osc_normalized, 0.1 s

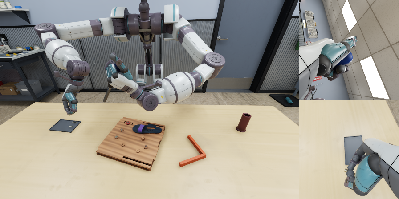R 698 -351 119, 57 23 -79, -37 -79 -49, 0, tips 24 49 133, 28 67 135, 9 56 79. L 709 -82 425, -46 -51 73, -87 42 -26, 0, tips 86 -117 98, 31 -42 88, 7 -42 72. Base. Camera 1233 127 550, -85 -9 -52, -8 100 -3

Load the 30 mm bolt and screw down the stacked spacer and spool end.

[0.010, 0.043, 0.012, -0.009, -0.061, 0.096, 1.00, 0.000, 0.000, 0.000, 0.000, 0.000, 0.000, 0.000, 0.000, 0.000, 0.000, 0.000, 0.000, 0.000, 0.000, 0.000, 1.00, 0.000, 0.000, 0.000, 0.000, 0.000, 0.000, 0.000, 0.000, 0.000, 0.000, 0.000, 0.000]
